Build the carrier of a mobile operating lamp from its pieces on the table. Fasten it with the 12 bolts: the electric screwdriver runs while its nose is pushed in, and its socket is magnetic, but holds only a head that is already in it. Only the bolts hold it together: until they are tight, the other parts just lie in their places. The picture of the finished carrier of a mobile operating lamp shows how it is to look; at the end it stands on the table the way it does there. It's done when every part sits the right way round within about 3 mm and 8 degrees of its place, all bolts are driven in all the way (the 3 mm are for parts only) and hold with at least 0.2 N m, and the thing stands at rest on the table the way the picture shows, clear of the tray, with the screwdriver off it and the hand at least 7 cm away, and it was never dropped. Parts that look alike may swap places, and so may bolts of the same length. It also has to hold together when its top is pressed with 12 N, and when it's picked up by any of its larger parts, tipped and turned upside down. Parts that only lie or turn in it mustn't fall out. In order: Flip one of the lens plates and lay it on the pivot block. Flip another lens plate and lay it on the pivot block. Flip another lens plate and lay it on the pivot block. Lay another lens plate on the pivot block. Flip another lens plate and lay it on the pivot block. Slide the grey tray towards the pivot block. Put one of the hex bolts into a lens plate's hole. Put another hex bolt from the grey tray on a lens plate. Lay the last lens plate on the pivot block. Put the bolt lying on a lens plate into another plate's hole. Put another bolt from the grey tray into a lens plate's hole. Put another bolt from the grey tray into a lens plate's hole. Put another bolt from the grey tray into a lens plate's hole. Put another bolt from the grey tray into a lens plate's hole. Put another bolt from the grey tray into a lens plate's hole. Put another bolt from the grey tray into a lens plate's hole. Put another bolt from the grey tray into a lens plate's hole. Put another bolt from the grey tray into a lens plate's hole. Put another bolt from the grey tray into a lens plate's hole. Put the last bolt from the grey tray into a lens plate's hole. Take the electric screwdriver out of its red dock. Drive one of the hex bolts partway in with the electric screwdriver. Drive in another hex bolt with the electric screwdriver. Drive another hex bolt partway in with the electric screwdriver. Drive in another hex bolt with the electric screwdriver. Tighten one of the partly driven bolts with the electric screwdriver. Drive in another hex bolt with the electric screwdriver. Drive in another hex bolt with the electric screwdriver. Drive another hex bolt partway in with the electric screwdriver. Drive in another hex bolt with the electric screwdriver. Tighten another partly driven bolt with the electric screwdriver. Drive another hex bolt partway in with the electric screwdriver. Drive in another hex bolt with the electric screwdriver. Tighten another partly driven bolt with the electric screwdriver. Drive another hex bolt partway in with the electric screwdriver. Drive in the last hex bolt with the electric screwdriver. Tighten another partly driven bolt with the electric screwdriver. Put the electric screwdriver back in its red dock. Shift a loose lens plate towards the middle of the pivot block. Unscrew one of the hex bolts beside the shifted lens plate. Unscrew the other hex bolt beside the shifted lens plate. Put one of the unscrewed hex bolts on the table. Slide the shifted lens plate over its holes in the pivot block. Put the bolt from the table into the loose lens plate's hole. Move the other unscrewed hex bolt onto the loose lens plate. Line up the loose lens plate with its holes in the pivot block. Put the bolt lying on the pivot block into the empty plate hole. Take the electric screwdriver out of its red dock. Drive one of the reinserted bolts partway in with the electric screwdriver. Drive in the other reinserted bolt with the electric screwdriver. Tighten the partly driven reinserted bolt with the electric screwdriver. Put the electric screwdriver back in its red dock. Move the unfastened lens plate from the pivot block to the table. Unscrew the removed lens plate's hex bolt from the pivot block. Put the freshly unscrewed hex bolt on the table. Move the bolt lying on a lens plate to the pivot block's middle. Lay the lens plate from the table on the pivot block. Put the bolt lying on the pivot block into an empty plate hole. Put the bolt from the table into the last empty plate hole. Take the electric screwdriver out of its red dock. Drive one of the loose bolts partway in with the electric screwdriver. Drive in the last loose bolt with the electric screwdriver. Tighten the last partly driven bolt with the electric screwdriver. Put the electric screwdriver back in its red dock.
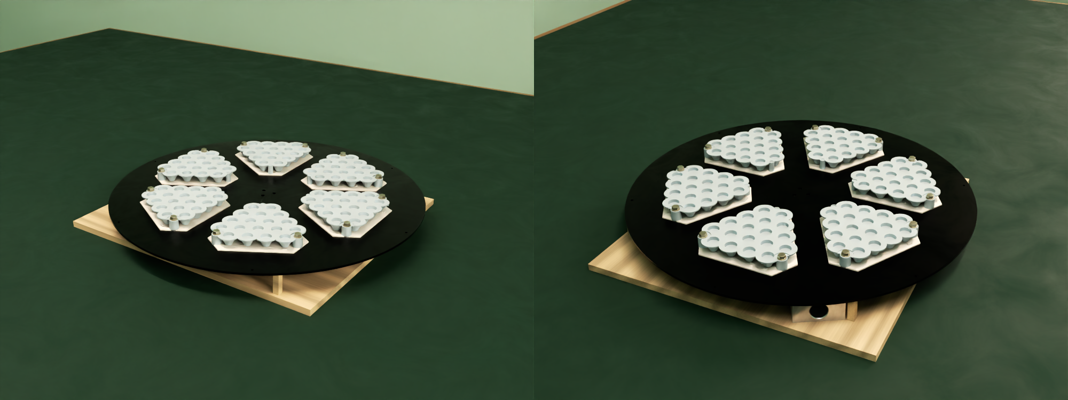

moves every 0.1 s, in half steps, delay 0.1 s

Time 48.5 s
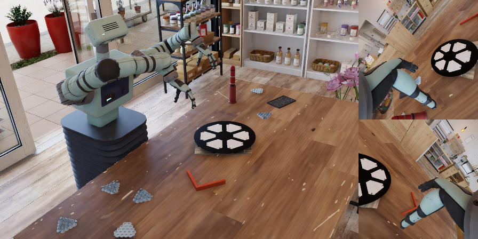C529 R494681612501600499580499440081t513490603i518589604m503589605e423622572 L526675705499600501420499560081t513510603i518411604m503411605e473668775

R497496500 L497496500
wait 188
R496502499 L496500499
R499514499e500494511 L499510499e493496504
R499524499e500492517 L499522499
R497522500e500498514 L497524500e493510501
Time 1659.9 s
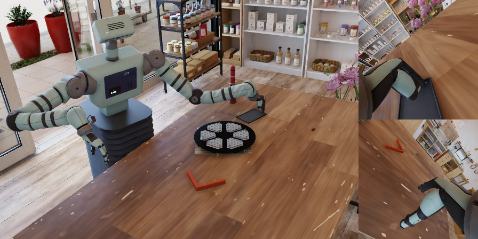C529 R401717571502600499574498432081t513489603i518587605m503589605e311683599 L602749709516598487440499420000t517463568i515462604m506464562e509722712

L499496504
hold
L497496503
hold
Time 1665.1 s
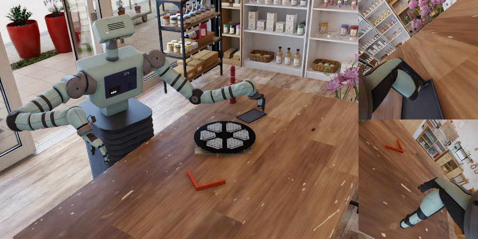C529 R401717571502600499574498432081t513489603i518587605m503589605e311683599 L602747709516598487440499420000t517463568i515461604m506464562e509721711

hold
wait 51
L499498504
L498500510
L498500513
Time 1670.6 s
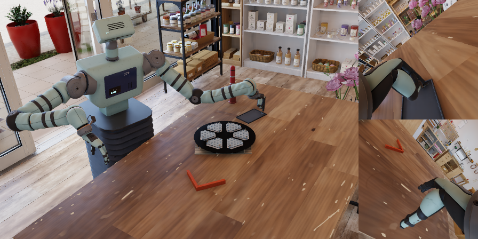C529 R401717571502600499574498432081t513489603i518587605m503589605e311683599 L602747710516598487440499420000t517463568i515461604m506464562e509722712

L498500516
L498502513
L499500507
hold
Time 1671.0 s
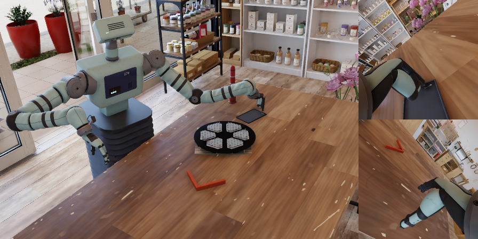C529 R401717571502600499574498432081t513489603i518587605m503589605e311683599 L602748712516598487440499420000t517463568i515461604m506464562e509722713

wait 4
L499498501
L499500501
L499500501
L499502501
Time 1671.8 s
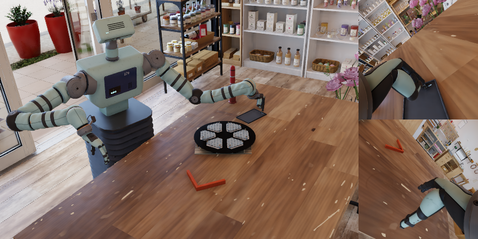C529 R401717571502600499574498432081t513489603i518587605m503589605e311683599 L602748712516598487440499420000t517463568i515461604m506464562e509722713

L500502500
L500502500
L499502501
L499504501
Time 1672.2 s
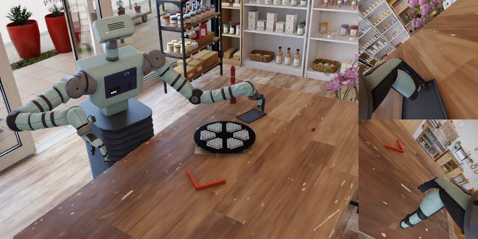C529 R401717571502600499574498432081t513489603i518587605m503589605e311683599 L602749712516598487440499420000t517463568i515461604m506464562e509722713

L499504501
L499496501
hold
hold
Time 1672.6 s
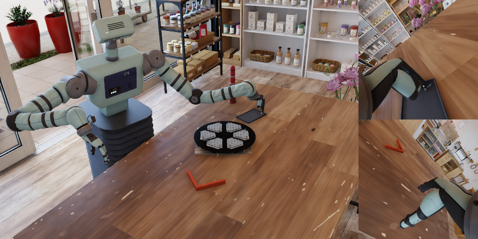C529 R401717571502600499574498432081t513489603i518587605m503589605e311683599 L602750712516598487440499420000t517463568i515462604m506464562e509722713

L499498501
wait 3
Li500498501
hold
Li500497501
L497496500i499497501
L496496499
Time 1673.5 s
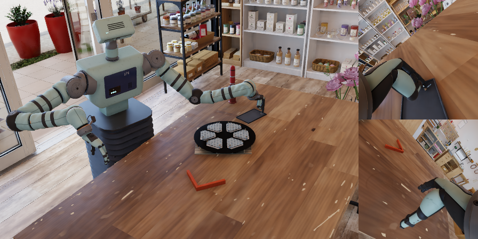C529 R401717571502600499574498432081t513489603i518587605m503589605e311683599 L602749712516598487440499420000t517463568i515460605m506464562e509723713

L494496500
L494496500
L494496500
L496496499i500501500
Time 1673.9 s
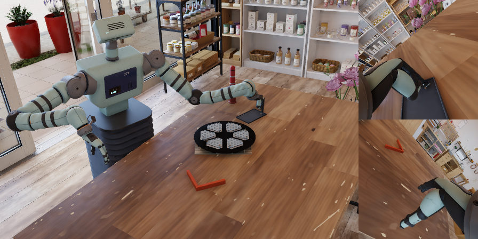C529 R401717571502600499574498432081t513489603i518587605m503589605e311683599 L601749711516598487440499420000t517463568i514458605m506464562e508723713

L496498499
L494500500i500501500
L494500500i500501500
L493500499
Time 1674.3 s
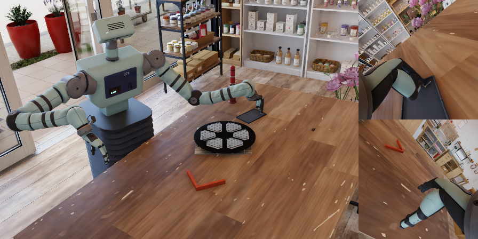C529 R401717571502600499574498432081t513489603i518587605m503589605e311683599 L600750711516598487440499420000t517463568i514459605m506464562e507724713

L493500499
L494500500
L494500500
L494500500
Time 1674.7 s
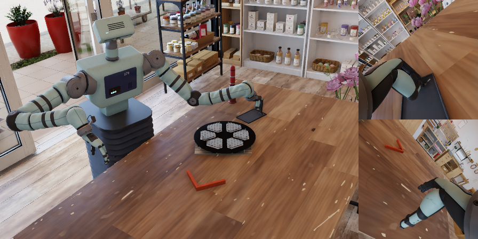C529 R401717571502600499574498432081t513489603i518587605m503589605e311683599 L599750710516598487440499420000t517463568i514460605m506464562e506725712

L494498500
L493496499
hold
L496498501
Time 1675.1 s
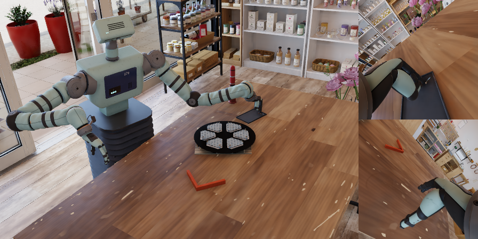C529 R401717571502600499574498432081t513489603i518587605m503589605e311683599 L598750710516598487440499420000t517463568i514460605m506464562e505725712

hold
hold
hold
hold
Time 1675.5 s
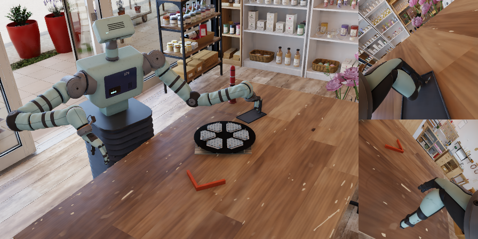C529 R401717571502600499574498432081t513489603i518587605m503589605e311683599 L598750710516598487440499420000t517463568i514460605m506464562e505726712

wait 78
L497496500
L496496501
L493496501
L492496500
L492496500
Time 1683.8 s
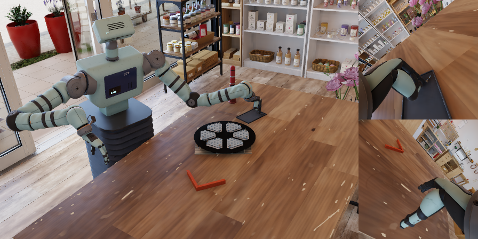C529 R401717571502600499574498432081t513489603i518587605m503589605e311683599 L597750710516598487440499420000t517463568i514460605m506464562e504726711

L491496503
L491496503
L494496503
L493498504
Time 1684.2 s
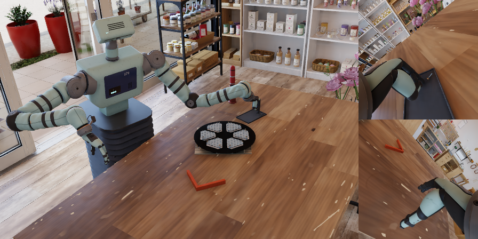C529 R401717571502600499574498432081t513489603i518587605m503589605e311683599 L595750710516598487440499420000t517463568i514460605m506464562e503727711

L491498506
L491498506
L493498504
L494500506
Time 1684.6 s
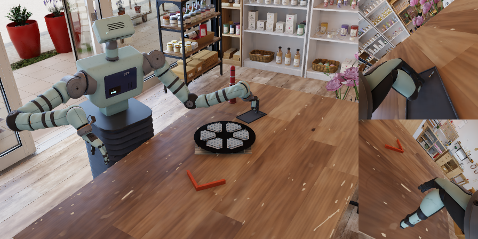C529 R401717571502600499574498432081t513489603i518587605m503589605e311683599 L594750711516598487440499420000t517463568i514460605m506464562e502729712

L494498506
L493498507
L493498507
L494496508
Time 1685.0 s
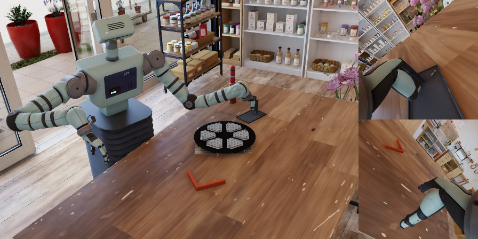C529 R401717571502600499574498432081t513489603i518587605m503589605e311683599 L593750712516598487440499420000t517463568i514460605m506464562e501730712

L494496508
L496496507
hold
hold
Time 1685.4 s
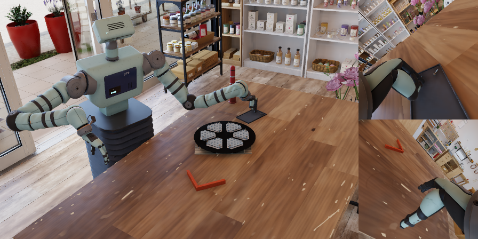C529 R401717571502600499574498432081t513489603i518587605m503589605e311683599 L592750713516598487440499420000t517463568i514460605m506464562e500730713

hold
hold
hold
hold
hold
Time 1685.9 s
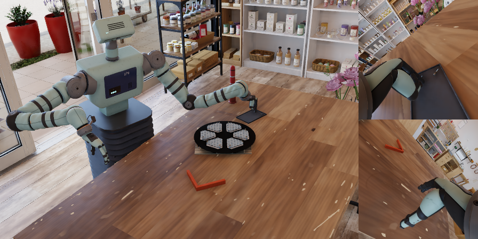C529 R401717571502600499574498432081t513489603i518587605m503589605e311683599 L592750713516598487440499420000t517463568i514460605m506464562e500730713

L499496501
L499494499
L500490497
L503484497
L507478496
